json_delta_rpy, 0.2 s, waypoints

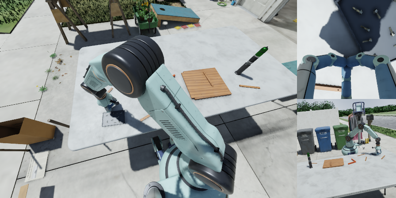R 374 383 16, -2 0 -100, -42 91 0, 0, tips 0 -8 132, 7 4 133, -7 4 132. Base. Head -14 62. Camera 41 194 650, 46 -11 -88, -24 -97 0

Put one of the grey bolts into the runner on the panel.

{"arm": {"position": {"x": -17.8, "y": 2.5, "z": 1.9}, "rotation": {"roll": -1.7, "pitch": -19.7, "yaw": 0.3}, "thumb": {"thumb_x": 0.0, "thumb_y": 2.6, "thumb_z": -1.2}, "index": {"index_x": -3.0, "index_y": -2.0, "index_z": -2.1}, "middle": {"middle_x": 4.0, "middle_y": -1.6, "middle_z": -2.3}}, "base": {"forward": 0.0, "left": -0.2, "turn_left": 0.0}, "head": {"pan": -0.1, "tilt": -0.1}}
